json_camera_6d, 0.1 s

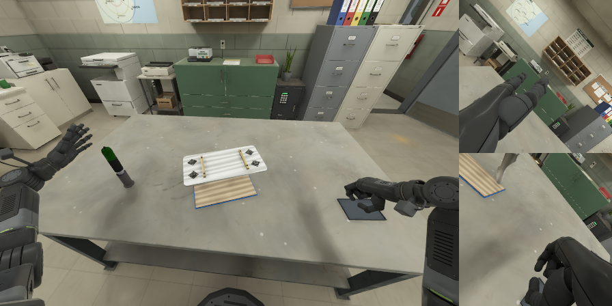R 425 170 517, 1 75 66, -35 -62 70, 3, tips 18 34 106, 18 60 108, 7 44 74, -10 40 66, -21 39 60. L -550 -51 615, 84 -35 41, 54 63 -56, 49, tips 68 -87 86, 35 -146 93, 6 -157 98, -23 -147 95, -50 -124 82. Base. Head 7 38. Camera 1374, -1 -76 -65
{"right": {"position": [0.425, 0.170, 0.517], "rotation": [-0.938, 0.237, -0.252, -0.346, -0.619, 0.705], "gripper": 0.003, "thumb": [0.018, 0.034, 0.106], "index": [0.018, 0.060, 0.108], "middle": [0.007, 0.044, 0.074], "ring": [-0.010, 0.040, 0.066], "little": [-0.021, 0.039, 0.060]}, "left": {"position": [-0.550, -0.051, 0.615], "rotation": [0.056, -0.694, -0.718, 0.536, 0.628, -0.565], "gripper": 0.049, "thumb": [0.068, -0.087, 0.086], "index": [0.035, -0.146, 0.093], "middle": [0.006, -0.157, 0.098], "ring": [-0.023, -0.147, 0.095], "little": [-0.050, -0.124, 0.082]}, "base": [0.000, 0.000, 0.000], "head": [0.129, 0.659]}

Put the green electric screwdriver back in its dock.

{"right": {"position": [0.425, 0.170, 0.517], "rotation": [-0.938, 0.237, -0.252, -0.346, -0.618, 0.706], "gripper": 0.003, "thumb": [0.018, 0.034, 0.106], "index": [0.018, 0.059, 0.108], "middle": [0.007, 0.044, 0.074], "ring": [-0.010, 0.040, 0.066], "little": [-0.021, 0.039, 0.060]}, "left": {"position": [-0.556, -0.053, 0.613], "rotation": [0.060, -0.695, -0.716, 0.536, 0.627, -0.564], "gripper": 0.049, "thumb": [0.069, -0.088, 0.086], "index": [0.035, -0.146, 0.094], "middle": [0.006, -0.157, 0.098], "ring": [-0.023, -0.147, 0.094], "little": [-0.050, -0.124, 0.082]}, "base": [0.000, 0.000, 0.000], "head": [0.129, 0.659]}
